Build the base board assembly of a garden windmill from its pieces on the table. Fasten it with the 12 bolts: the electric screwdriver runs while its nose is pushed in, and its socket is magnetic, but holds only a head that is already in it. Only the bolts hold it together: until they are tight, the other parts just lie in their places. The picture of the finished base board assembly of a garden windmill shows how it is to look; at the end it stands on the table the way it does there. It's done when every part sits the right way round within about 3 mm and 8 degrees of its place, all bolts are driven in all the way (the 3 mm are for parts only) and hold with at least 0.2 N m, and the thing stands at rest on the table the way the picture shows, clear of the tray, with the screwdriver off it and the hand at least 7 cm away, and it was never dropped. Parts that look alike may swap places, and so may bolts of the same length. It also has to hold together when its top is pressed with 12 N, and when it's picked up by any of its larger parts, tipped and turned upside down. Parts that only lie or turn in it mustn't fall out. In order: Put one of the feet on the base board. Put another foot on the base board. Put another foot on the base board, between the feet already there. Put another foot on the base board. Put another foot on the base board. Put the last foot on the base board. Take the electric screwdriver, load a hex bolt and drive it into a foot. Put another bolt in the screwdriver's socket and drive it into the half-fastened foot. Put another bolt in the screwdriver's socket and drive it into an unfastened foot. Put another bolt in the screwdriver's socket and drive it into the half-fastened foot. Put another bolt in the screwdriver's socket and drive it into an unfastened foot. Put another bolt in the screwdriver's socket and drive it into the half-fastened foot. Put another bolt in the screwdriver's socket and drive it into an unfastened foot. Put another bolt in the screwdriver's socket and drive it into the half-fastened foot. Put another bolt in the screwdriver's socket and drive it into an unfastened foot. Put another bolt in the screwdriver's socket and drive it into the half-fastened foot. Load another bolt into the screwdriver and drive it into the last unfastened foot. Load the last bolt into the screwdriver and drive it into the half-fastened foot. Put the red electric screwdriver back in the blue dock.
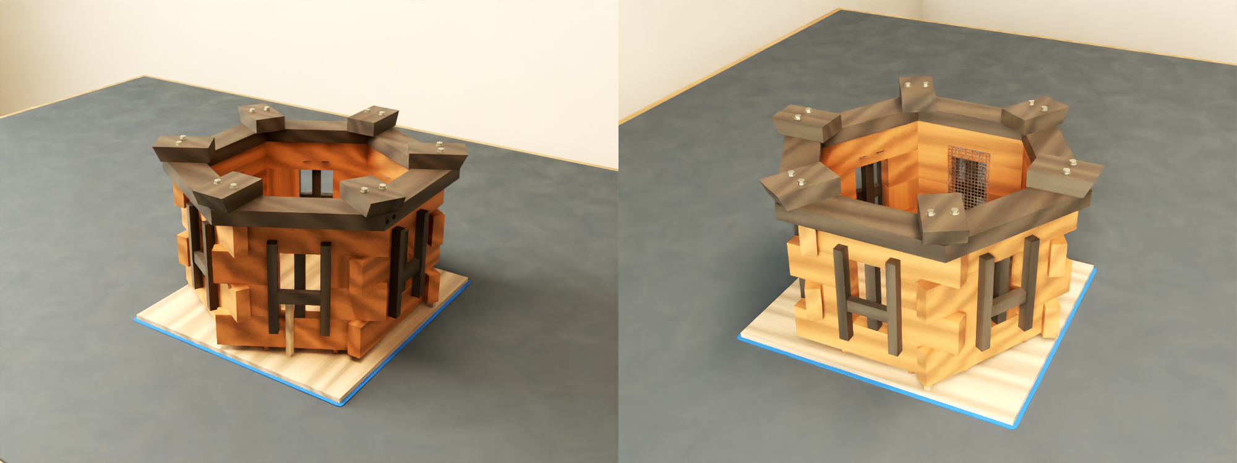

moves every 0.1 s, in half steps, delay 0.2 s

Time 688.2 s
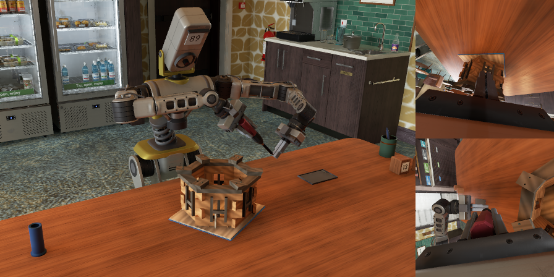C519 R544631638575564517451571449030e433603611 L568663658442575468553506416002e592620747

R497498499517522514500
R497498499518524511500
R497500499516520510500
R500500500509510505500
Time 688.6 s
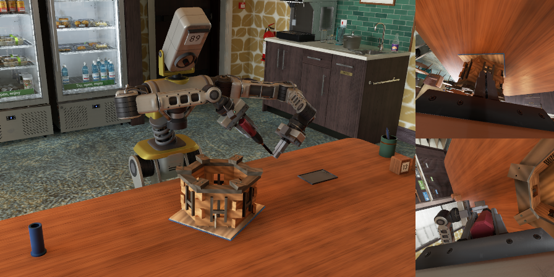C519 R544631638570570514436570469030e435600612 L568663658442575468554506416002e592620747

hold
hold
hold
hold
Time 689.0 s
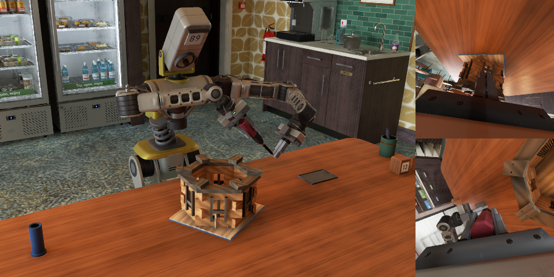C519 R544632638569572513432570477030e436598613 L568663658442575468553506416002e592620747

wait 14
L498498501
L497496499
L497494499
R498498501503502501500 L497494497
R498498501510510507500 L498496496499498498500
R498498501516518510500 L498498496497498499500
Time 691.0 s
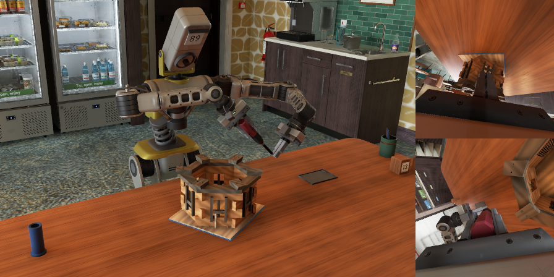C519 R544632638569572513432570477030e436599613 L568662658442575468554506416002e592620747

R498500501517522512500 L497498497497498499500
R498502501519522513500 L496500500497498499500
R500502500519522513500 L496498502497498499500
R500500500519524513500 L498496501497496499500
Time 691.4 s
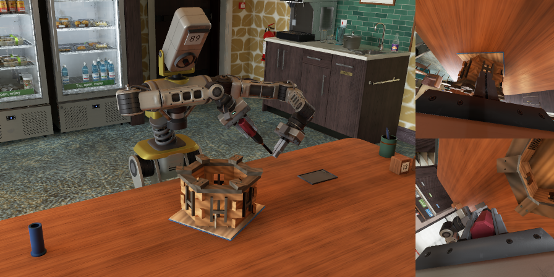C519 R543632638565575512425566492030e438597613 L567662657444576467555504416002e592620747

R498500501519524513500 L500494500
R498502501516520510500 L502494499497498499500
R500502500503502501500 L501496497498500501500
R503500501488486492500 L499500498501502502500
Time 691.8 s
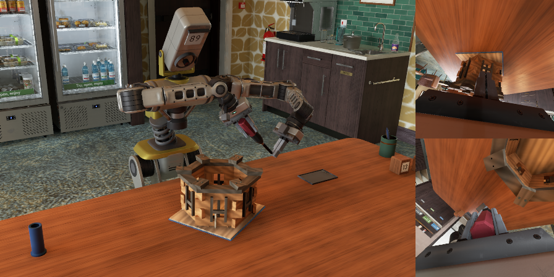C519 R543632638559580513419557516030e440595614 L567662658445576465557502418002e592619749

R501498502482478489500 L497500499
R501498502481476487500 L496498500501502502500
R503500501483476486500 L497498499502502504500
R503500501483476486500e489504496 L499498498502504504500
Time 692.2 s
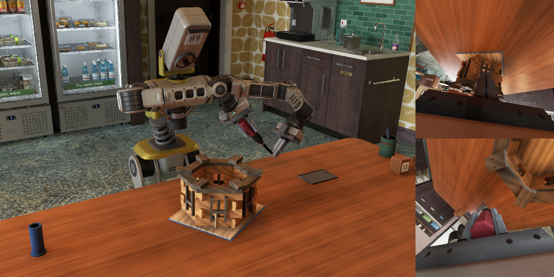C519 R543632638561578512421560508030e440596614 L567662657445576465556503417002e592619748

R503498501481476487500 L499498498501504502500
R502498504481476487500 L497498499501502502500
R503500503483476486500 L498498501503502501500
R503500501483476486500 L500498500503502503500
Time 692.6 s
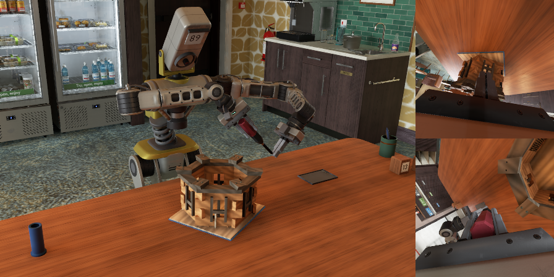C519 R543631638567573512428568485030e437597613 L567662657443576468554505416002e592619747

R501498502483476486500 L499498498502502504500
R501496502481476487500 L500500500501504502500
R502498504481478487500
R501498502483478486500 L500498500503502501500
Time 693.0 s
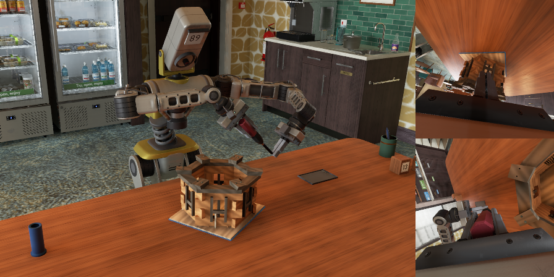C519 R544631638572568514440571463030e435600612 L567662657441575470553507415002e592619746

R501496502483476486500 L498498501503502503500
R501496502481476487500
R501498502481478487500 L500500500501502502500
R501498502483478486500 L500500500501504502500
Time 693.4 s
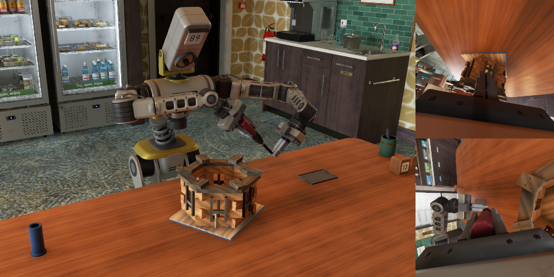C519 R544631638576562518456570443030e433604611 L567662657440575472551509414002e592620744

R501498502481476487500 L500500500503504501500
R501498502483478488500 L500500500503502501500
R499498503490488493500
R498498501497496497500
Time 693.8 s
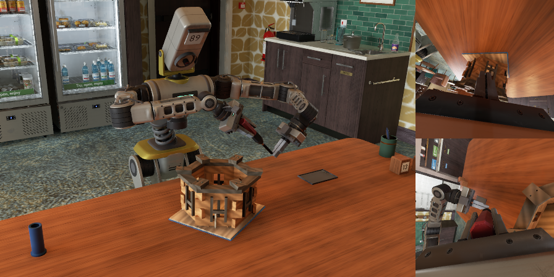C519 R544631639579557523475564427030e431608611 L567662657439575475549511413002e593620743

hold
hold
hold
hold
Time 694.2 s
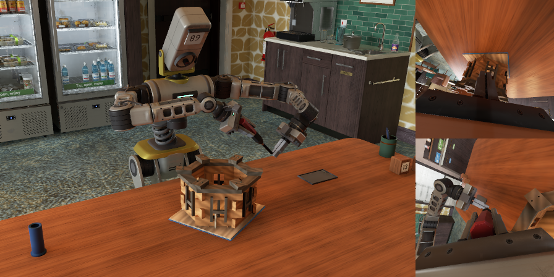C519 R544630639579556524481561423030e431609611 L567662657439575475549511413002e593620743

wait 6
R501498502492490497500
R499498503484480490500
R499498503481476487500
R499498503480474485500
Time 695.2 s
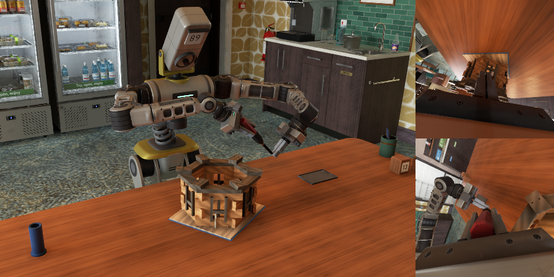C519 R544630639579555526486558420030e431610611 L567662657439575475549511413001e592620743

R499498503480474485500
R499498503480474485500
R499498503485482491500
hold
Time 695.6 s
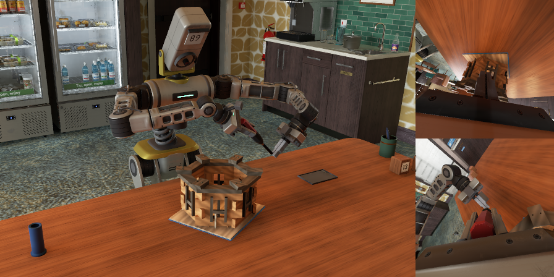C519 R544630639580550533509545411030e430615610 L567662657439575475549511413001e593620743

hold
R498500501500500500500
hold
hold
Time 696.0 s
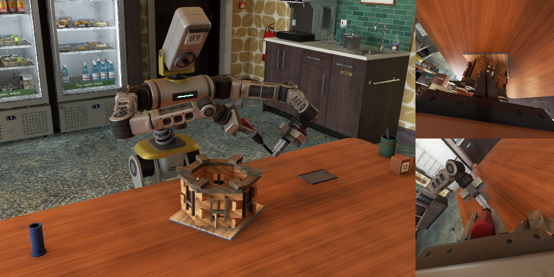C519 R544630640579550535515541410030e431617611 L567662657439575475549511413002e593620743

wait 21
L500500500501500502514
L500500500501500502510
hold
hold
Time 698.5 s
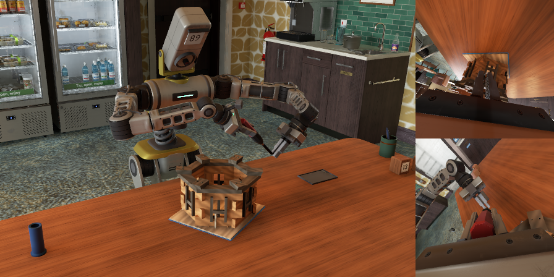C519 R544630640579550535514541410030e431617610 L567662657438575475549512413016e592620743

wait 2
L501498502
L505494502
R499496498 L511490506498502496500
R497492495501502502500 L525488515495508494500
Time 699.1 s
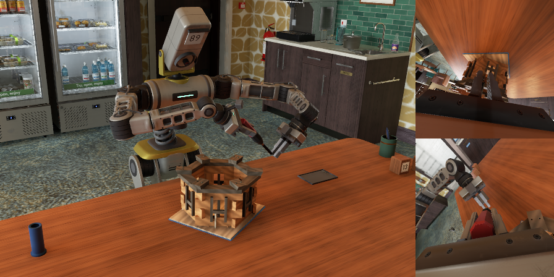C519 R544630640579550535514541410030e431617610 L567661657438575476548512413012e592620742

R497482488500506509500 L537490527492514488500
R498468481499512516500e509448500 L552498538490522483500
R498456472498518525500 L563506546486530478500
R499448463496524535500 L568518552483538473500
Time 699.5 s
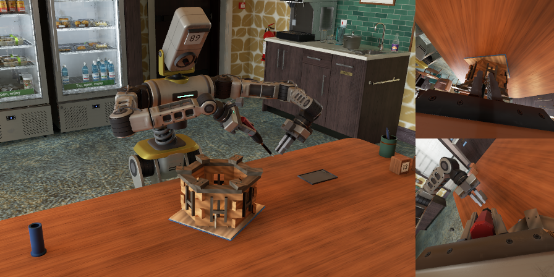C519 R544628638578554532509541409030e431614610 L574659662441578477542505409012e593619745

R502446455495530542500 L572526557484542470500
R505442454491534544500 L572526557484542470500
R507450453489536543500 L570530556486544469500
R509458452487538539500 L570534556488546470500
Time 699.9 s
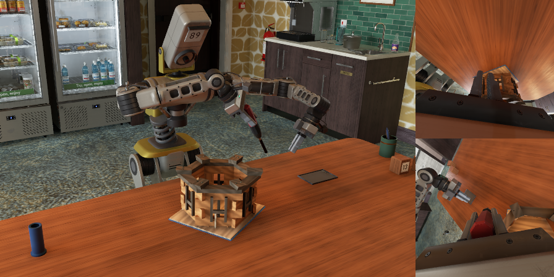C519 R544616629564575516480536409030e438597613 L589663673452586482513487402012e592616751

R510470454484538538500e574442565 L570538556489546472500
R510482456483536534500 L568540557492546473500
R510490465485532529500 L568540557495548474500
R505498472488526521500 L566540553495548474500
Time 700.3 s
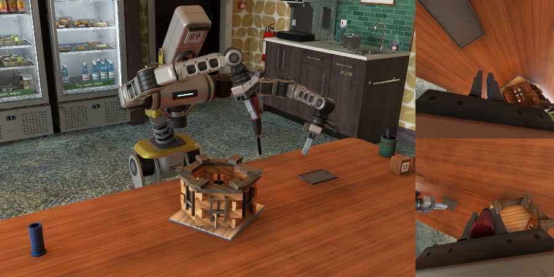C519 R546609619539592493447516417030e454581624 L605672686467594487476478405012e591617757

R502506481491516513500 L564544554497548475500
R499508489 L563546555500550476500
R500508496499502503500 L561548551500550476500e497496512
L557550548501548478500
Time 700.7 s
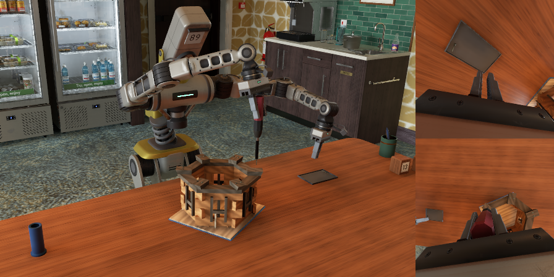C519 R547609613523595480433501426030e466578634 L620681698482598494439484422012e590618761

L552552542502542481500
L540552534504532485500
L525546521503522488500
L512538512501512493500
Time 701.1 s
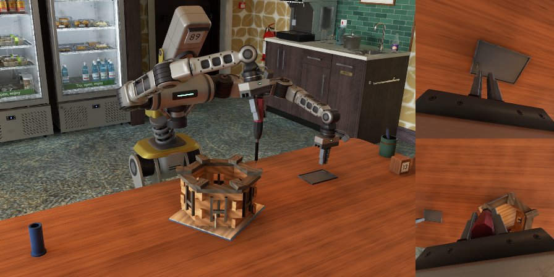C519 R547610613522595480432500427030e466578634 L632692708495600499415496447012e590619762

L504530505501506497500
L501520502
L499512498
L495506498
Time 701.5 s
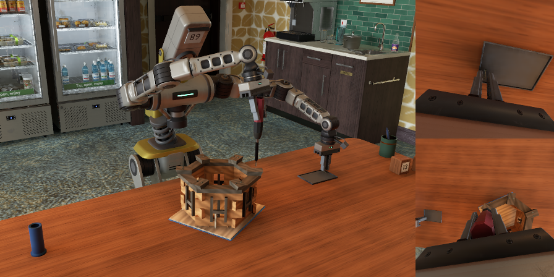C519 R547610613522595480432500426030e466578634 L635700710500600500411500455012e590621762

L492502497
L492500497
L494500496
L497500497
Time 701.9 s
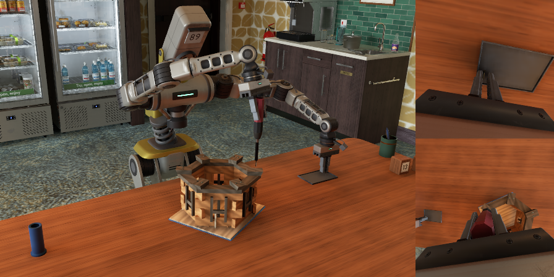C519 R547610613522595480432500426030e466578634 L633701710500600500411500455012e590622761

L497500499
hold
hold
hold
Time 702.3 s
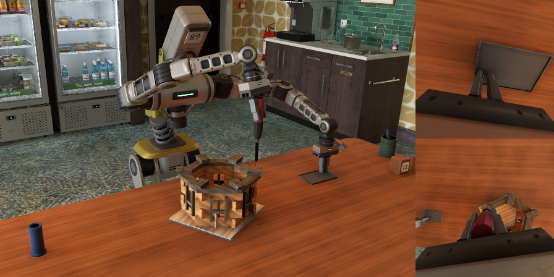C519 R547610613522595480432500426030e466578634 L633702709500600500411500455012e590622761

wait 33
R498504501 L498502505500494500500
R498510501 L499504512500490500500
R500512500 L500506509
R500510500 L499508503
R500508500
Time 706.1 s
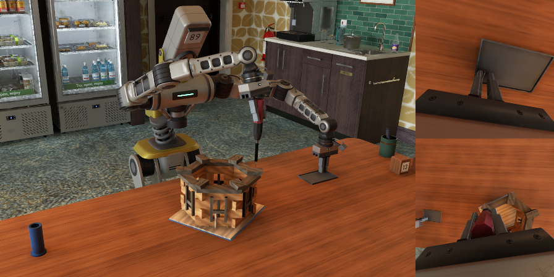C519 R547611613522595480432500426030e466578634 L632702711500600500413500451012e589621762

R500506500498502501500
R500504500498506501500
R498502501500512500500
R498500501500516500500
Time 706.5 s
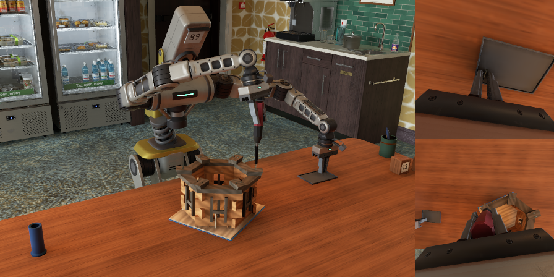C519 R547614613522595479432500427030e466579633 L632703711500600500413500451012e589622762

R500500500500516500500
R500500500500516500500
R499500498500516500500
R500500500500514500500
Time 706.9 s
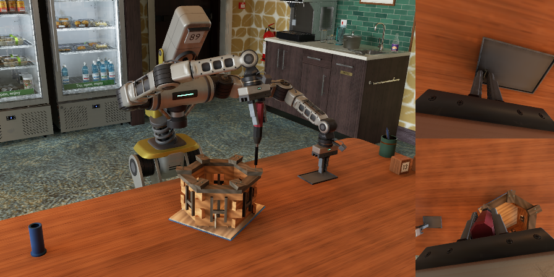C519 R547614613520595477424500434030e466579634 L632703711500600500413500451012e589622762

R501502502500514500500
R499502503500516500500
R496502502500516500500
R496500500500516500500
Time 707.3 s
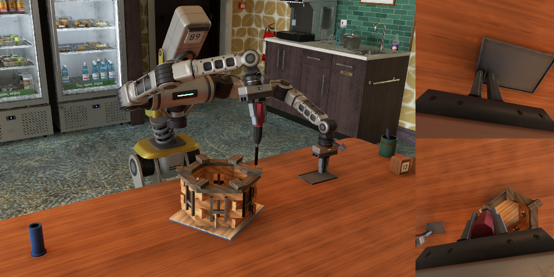C519 R546614613517595475417500444030e468579635 L632703711500600500413500451012e589622762

R497498497502516499500
R499498498500514500500
R500502500500514500500
hold
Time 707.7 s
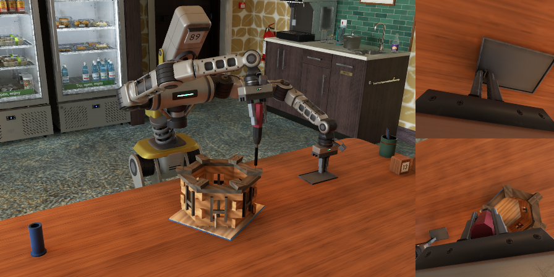C519 R546615613514595473411500455030e468578636 L632703711500600500413500451012e589622762

hold
hold
hold
hold
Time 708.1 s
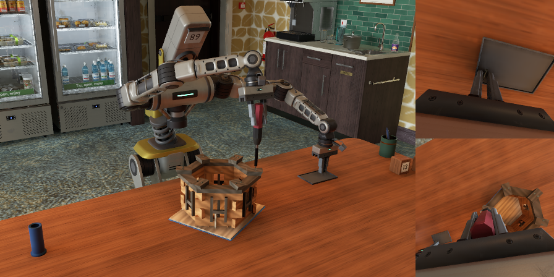C519 R546615613512595472408500460030e469579637 L632703711500600500413500451012e589622762

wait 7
L500502500500500500489
R500506500
R500514500
R500514500
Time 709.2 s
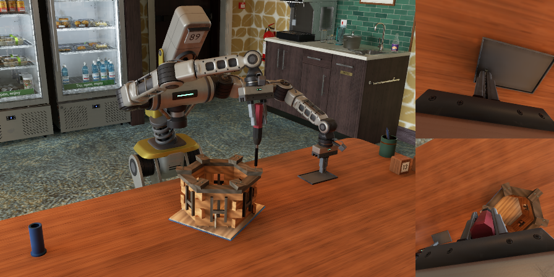C519 R546615613512595472408500460030e469579637 L632703711500600500413500451002e589622762

R500508500
R501506502
R501508502
R500512500
